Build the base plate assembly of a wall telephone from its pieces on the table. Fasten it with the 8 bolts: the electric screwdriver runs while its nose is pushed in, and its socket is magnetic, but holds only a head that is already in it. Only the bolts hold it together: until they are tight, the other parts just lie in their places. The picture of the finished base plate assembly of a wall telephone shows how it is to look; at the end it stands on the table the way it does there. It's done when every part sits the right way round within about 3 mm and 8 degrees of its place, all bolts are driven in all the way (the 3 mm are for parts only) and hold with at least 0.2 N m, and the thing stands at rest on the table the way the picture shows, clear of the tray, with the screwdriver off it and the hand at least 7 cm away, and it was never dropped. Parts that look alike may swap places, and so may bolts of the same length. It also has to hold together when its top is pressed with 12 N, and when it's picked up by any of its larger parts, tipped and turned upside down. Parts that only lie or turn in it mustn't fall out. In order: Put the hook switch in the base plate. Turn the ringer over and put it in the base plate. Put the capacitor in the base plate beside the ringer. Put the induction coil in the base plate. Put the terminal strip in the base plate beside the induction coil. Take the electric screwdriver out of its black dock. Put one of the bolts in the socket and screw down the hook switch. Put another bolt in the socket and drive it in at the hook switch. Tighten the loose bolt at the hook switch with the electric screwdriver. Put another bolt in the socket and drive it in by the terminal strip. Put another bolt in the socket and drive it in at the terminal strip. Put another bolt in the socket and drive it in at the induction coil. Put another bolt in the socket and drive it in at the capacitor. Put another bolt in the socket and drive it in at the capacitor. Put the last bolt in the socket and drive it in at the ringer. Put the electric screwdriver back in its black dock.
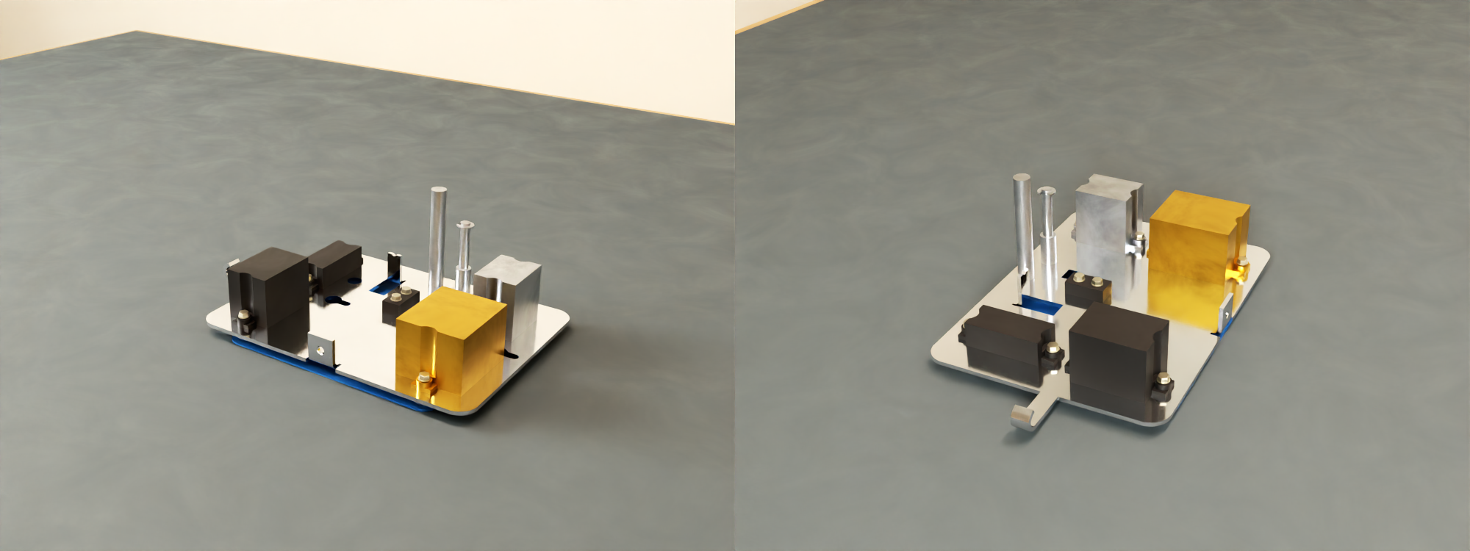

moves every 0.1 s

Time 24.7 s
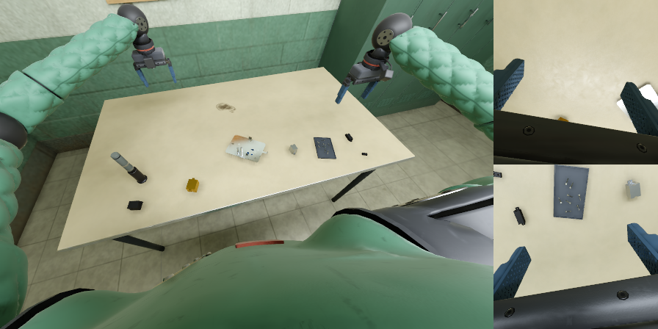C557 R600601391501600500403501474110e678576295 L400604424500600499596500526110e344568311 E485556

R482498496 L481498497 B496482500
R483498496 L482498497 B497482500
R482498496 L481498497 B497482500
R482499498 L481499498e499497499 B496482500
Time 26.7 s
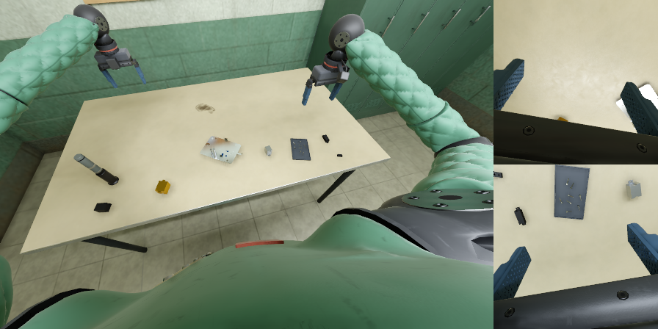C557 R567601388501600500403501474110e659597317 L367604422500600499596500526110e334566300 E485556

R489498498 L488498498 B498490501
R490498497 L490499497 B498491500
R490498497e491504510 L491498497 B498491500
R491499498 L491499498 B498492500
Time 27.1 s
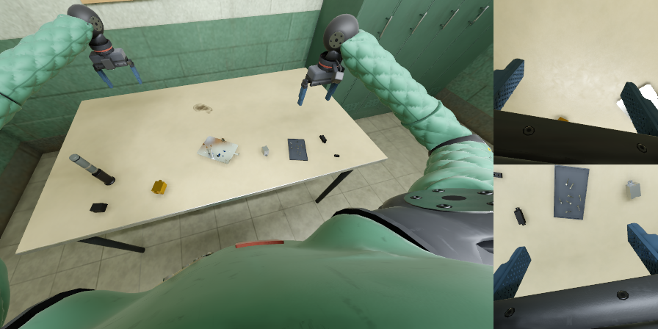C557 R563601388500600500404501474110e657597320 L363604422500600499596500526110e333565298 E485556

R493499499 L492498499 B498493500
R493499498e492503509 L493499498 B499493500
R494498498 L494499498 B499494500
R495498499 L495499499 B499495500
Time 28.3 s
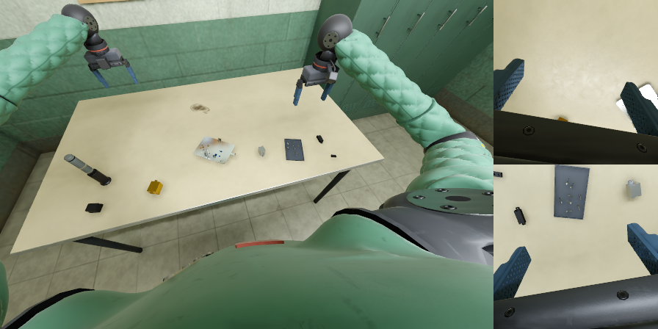C557 R559601388500600500403500474110e655597323 L359604421500600499596500527110e332565297 E485556

hold
hold
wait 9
E513492
E535478
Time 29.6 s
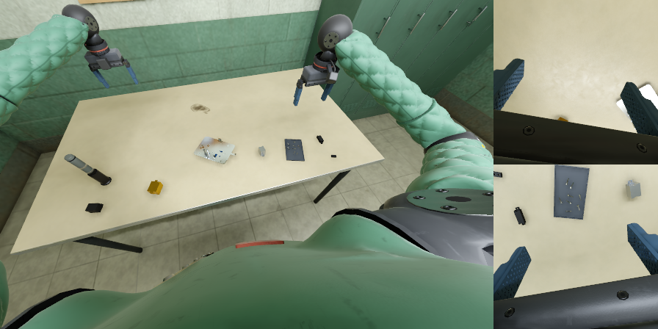C556 R560601387500600500403500475110e656597321 L360604423500600499597500526110e333565299 E485556

E556465
E559463
E542474
hold
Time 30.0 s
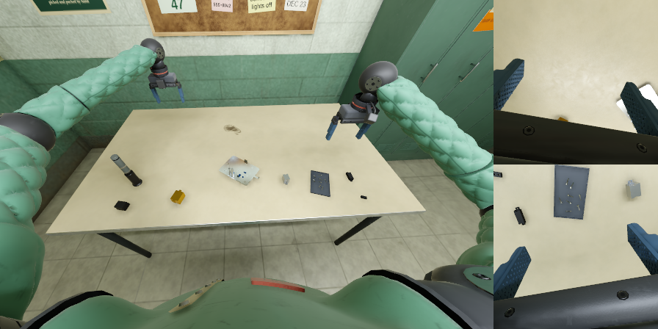C549 R593604367500600500400500496110e672600283 L406607445500600499600500504110e352568331 E498548

hold
hold
hold
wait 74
R499499499
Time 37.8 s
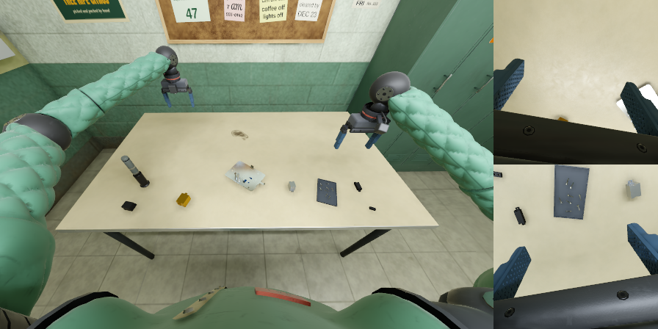C548 R597605364500600500400500499110e674601277 L412607448500600499600500501110e355568335 E499547

R499501499500498500500e498500505
R500504500500497499500e501495503
R502508500500495499500e504490501
R504511501500493499500e506486498
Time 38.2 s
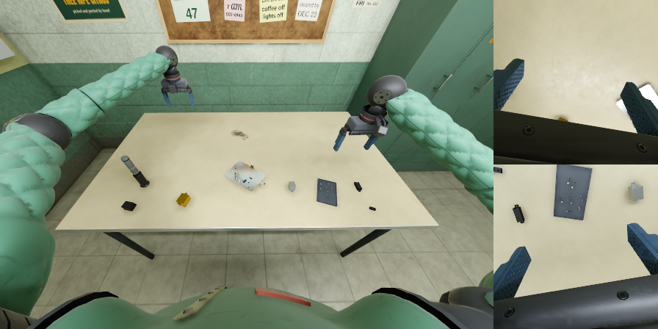C548 R597607365501600500400501495110e676597276 L412607448500600499600500501110e355568335 E499547

R506515500500492499500e508483496
R509518500500491499500e510478493
R512522498500490499500e511477491
R516524496500490499500e512474488
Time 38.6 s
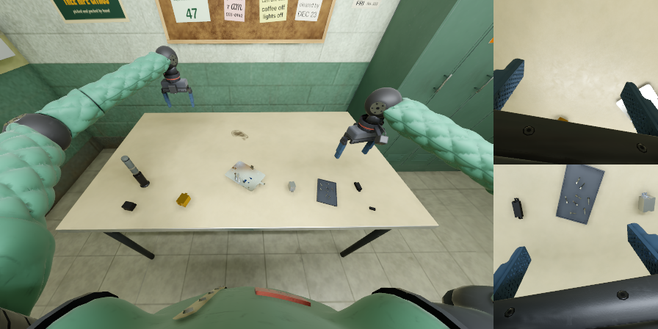C548 R602617365503600500402503480110e681586271 L412607448500600499600500501110e355568335 E499547

R521528493500490500500e512473484
R526529491500490500500e512472481
R531532487499490500500e511471479
R534532484499491500500e510472477
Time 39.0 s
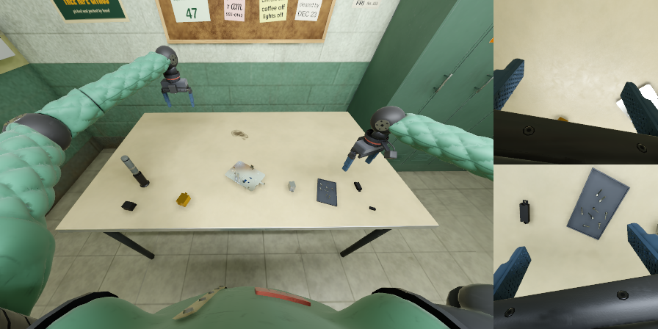C548 R614631361503600499406503466110e687573261 L412608448500600499600500501110e355569335 E499547

R537531480500491500500
R539531477500492501500e508476473
R539529475500493501500
R538525474501494501500
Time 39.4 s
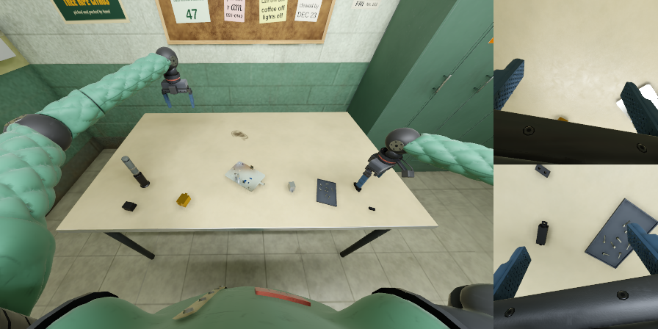C548 R630645352502600499411502455110e691560247 L412608448500600499600500501110e355569335 E499547

R535523473501495501500
R532521474501496501500
R528517476500497501500e502491481
R522513479500498501500
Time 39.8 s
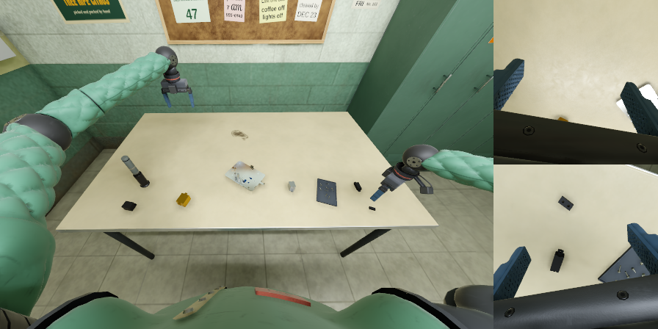C547 R642652343501600500413501451110e692551236 L412607448500600499600500501110e355569335 E499547

R517510482e500499488
R511505488501499500500 Le507497505
R506503493e500505499
Le507497504
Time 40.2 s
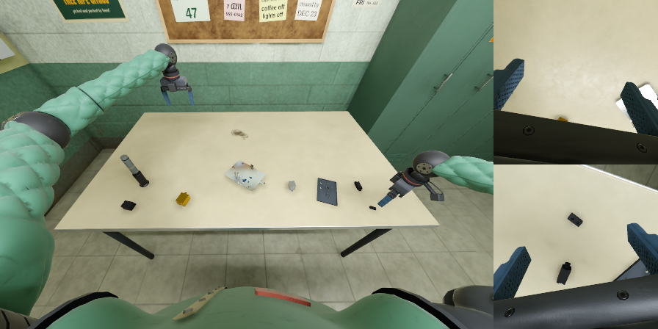C547 R648654338500600501414501449110e692546230 L412605449500600500600500501110e355567335 E499547

Re500512504
R499496499 Le507497504
Re500511504
L499496499e507496504
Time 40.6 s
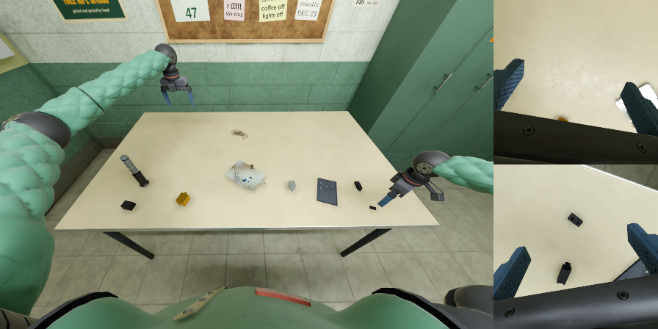C548 R648653338500600501414501449110e692545230 L412605448500600499600500501110e355566336 E499547

Re500511505
Le507496504
Re500512505
hold
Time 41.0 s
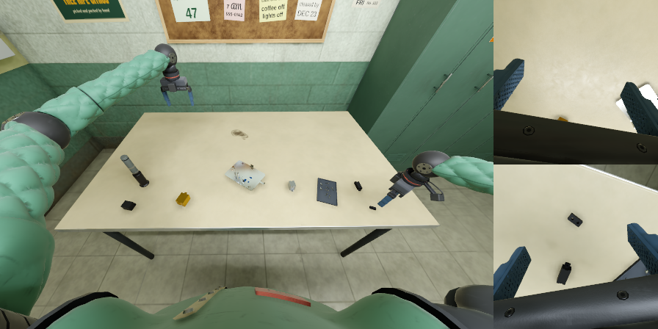C547 R648654337500600501414501449110e692545230 L412605448500600499600500501110e355566336 E499547

hold
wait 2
R499499499
hold
hold
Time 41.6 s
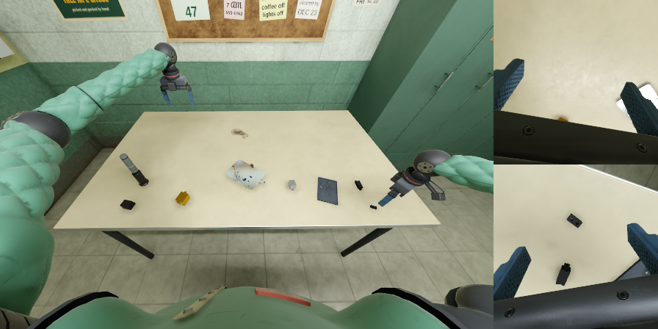C548 R648653337500600501414501449110e692546230 L412604448500600499600500501110e355567336 E499547

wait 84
R499499499500499500460
R499502500500496500460
R499508501500491500460
R499516501500484500460
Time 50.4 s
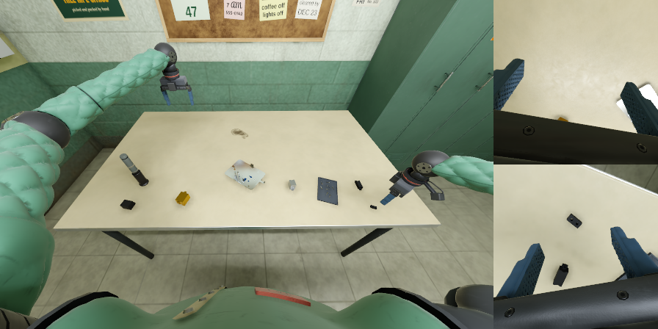C548 R648654338500600501416500446076e692547231 L412604448500600499600500501110e355567336 E499547

R499524501500478500462
R499530502500473500500
R499532502501471500500
R499529502501473500500
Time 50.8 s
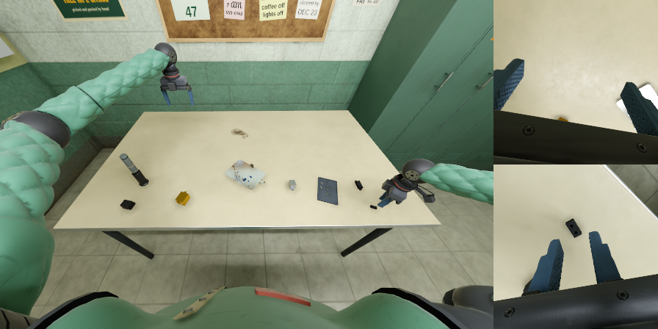C548 R648667339499600501443500418031e692552236 L412604448500600499600500501110e355567336 E499547

R499523502500478500500
R499513502500485499500
R499506501501492499500
R499501500501497500500
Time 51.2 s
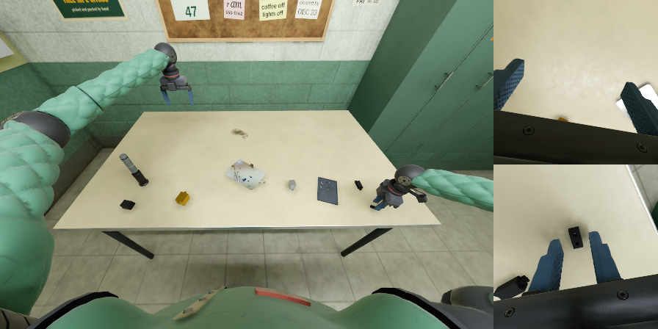C548 R648674340500600501463501407031e692556238 L412604448500600499600500501110e354567335 E499547

hold
hold
hold
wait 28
R499500499
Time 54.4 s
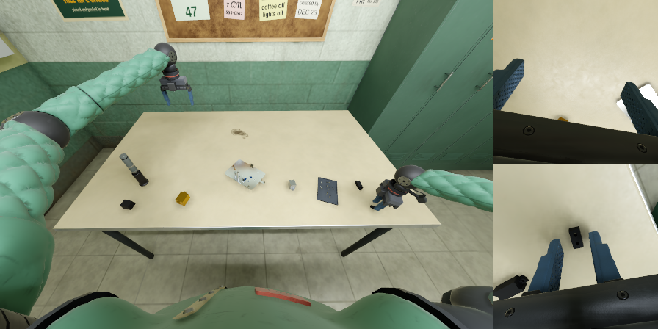C548 R648675340499600501464501407031e692556239 L412604448500600499600500501110e354567335 E499547

R498502499
R498504499
R499506499
R499506499
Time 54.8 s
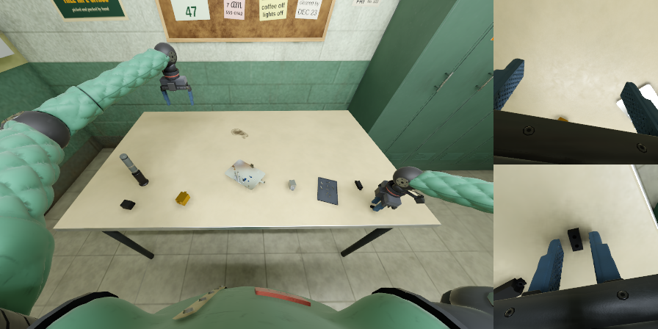C548 R647677340499600501464501407031e692557239 L412604448500600499600500501110e355567335 E499547

R498503499
hold
hold
R500498499500500500469
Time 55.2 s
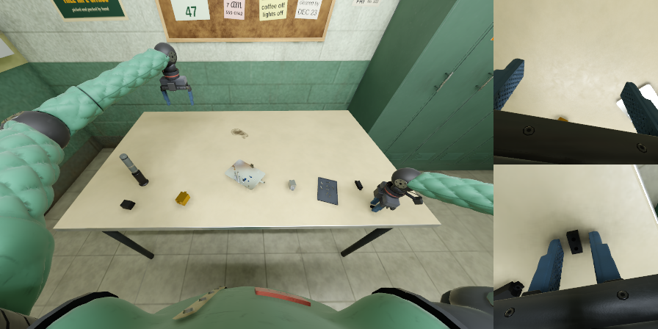C548 R647678340499600501464501407031e692558240 L412604448500600499600500501110e354567335 E499547

hold
hold
hold
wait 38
R499498499
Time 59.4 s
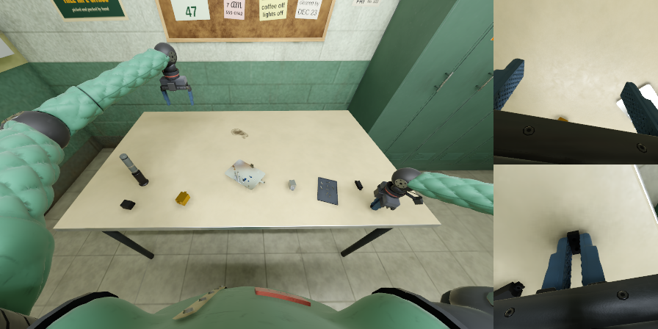C548 R647678340499600501464501407012e692558240 L412604448500600499600500501110e354567335 E499547

R499496499
R498492499
R495486500
R491481502500499500500
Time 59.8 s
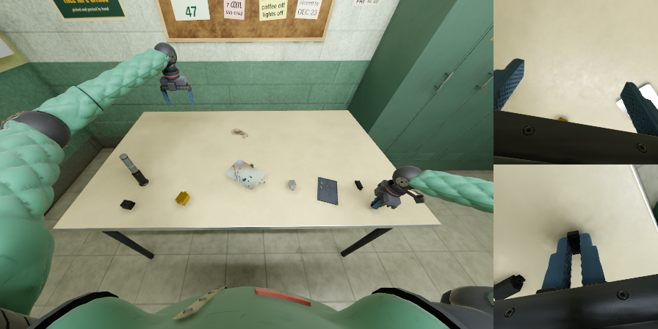C548 R646676340499600501464501407012e692557239 L412604448500600499600500501110e354567335 E499547

R481476504500498500500
R471475507500496500500
R460478510500493500500
R454481513500490500500
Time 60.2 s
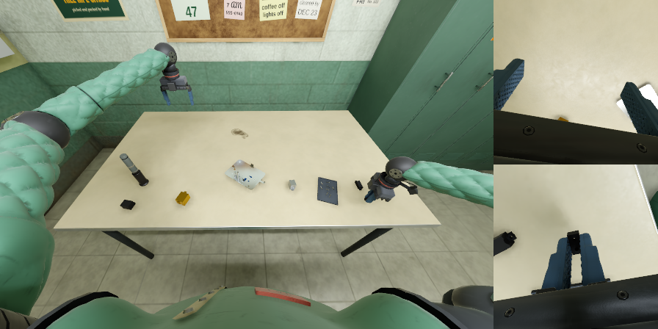C548 R633665344499600501472501404012e692559242 L412604448500600499600500501110e355567336 E499547

R451484515500488500500
R453487515500488500500
R452489514500487500500e490528537
R452490514500487500500
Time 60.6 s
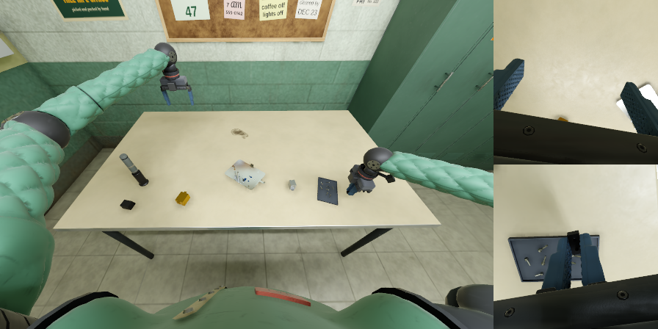C548 R613661350499600501490501400012e689569253 L412605448500600499600500501110e355567335 E499547

R452491514500487500500
R451493512500487500500
R450494512500487500500
R448494513500487500500
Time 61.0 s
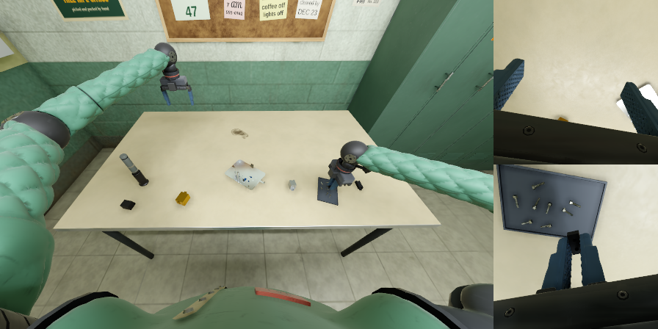C548 R593658356499600500509501400012e684580268 L412605448500600499600500501110e355567335 E499547

R449493512500487500500
R449493512501487500500
R450496513501487500500e472524545
R450499514500487500500
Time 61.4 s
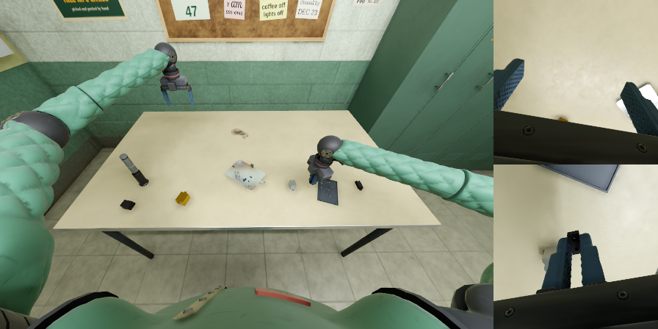C548 R574657361499600501526501403012e675590284 L412605448500600499600500501110e355567335 E499547

R451500514500487500500
R450500515500487500500
R450500514501487500500
R448500514501487500500
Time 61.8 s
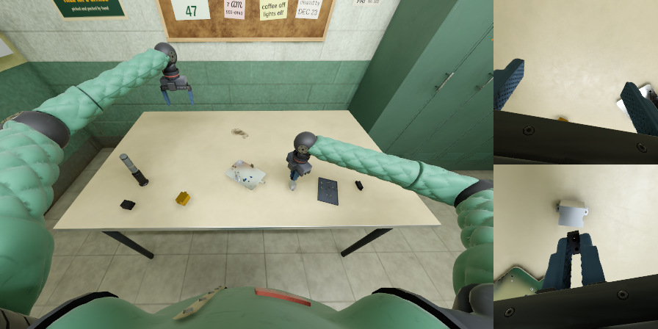C548 R551658368499600501546501411012e661599301 L412605448500600499600500501110e355567335 E499547

R450500515500487500500
R451501516500487500500e459512541
R450502515501487500500
R450503513501487500500
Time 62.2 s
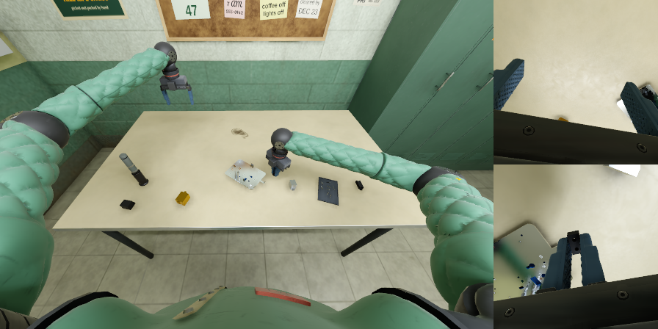C548 R530658375499600500562501422012e645604318 L412604447500600499600500501110e355566334 E499547

R451503512500487500500
R450505512500487501500
R451507513501487501500
R452510514501488500500
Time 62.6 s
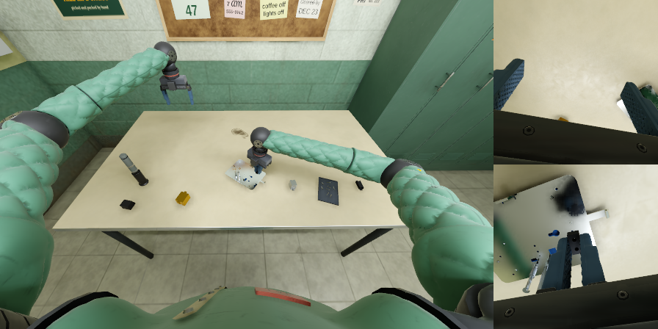C548 R509662381499600500576501435012e628608330 L412604447500600499600500501110e355566334 E499547

R454513513500491500500
R460516510500494500500
R470518507
R481517505501499501500
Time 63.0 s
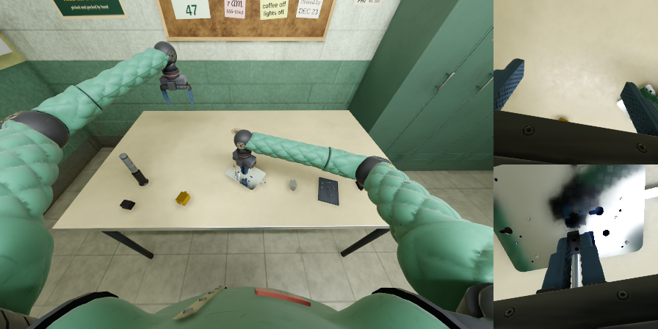C548 R494669385499600500581500441012e612612337 L413604447500600499600500501110e356566334 E499547

R492513502
R498507499
R501502498
hold
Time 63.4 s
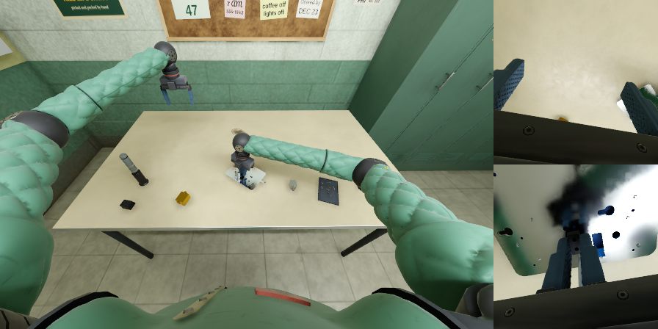C548 R493672385498600500581501441012e609614337 L413604447500600499600500501110e355566334 E499547

hold
hold
hold
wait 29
R501499500
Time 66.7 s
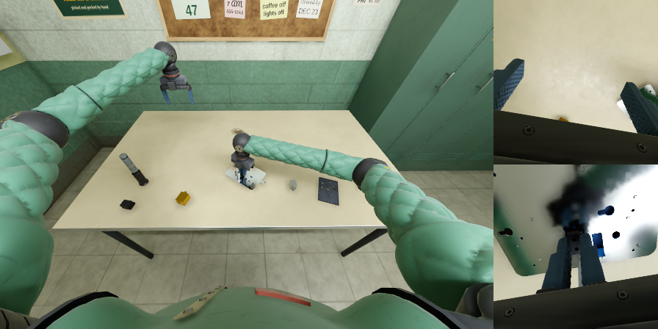C548 R493672385498600500581501441012e610614337 L413604447500600499600500501110e355566334 E499547

R502500500
R502501500
R503503501500501500500
R503503501
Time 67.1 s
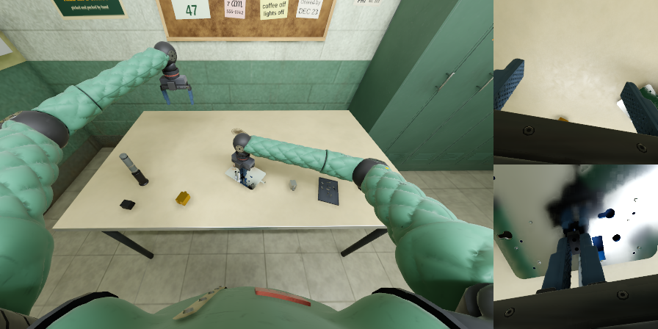C548 R493673386499600500580501441012e610614337 L413604447500600499600500501110e355566334 E499547

R503503500
R502502500
R501501500
R501500500
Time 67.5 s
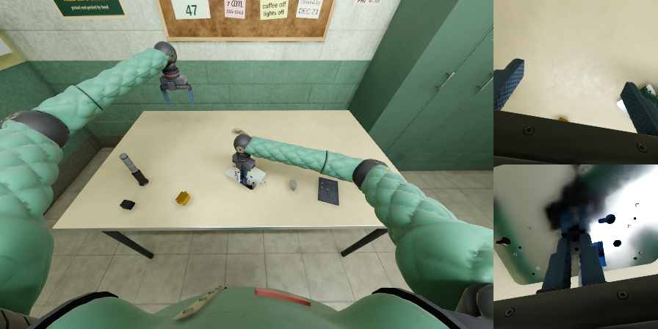C548 R494675386499600500580501440012e610615336 L413604447500600499600500501110e355566334 E499547

R501501500
hold
R501500499
hold
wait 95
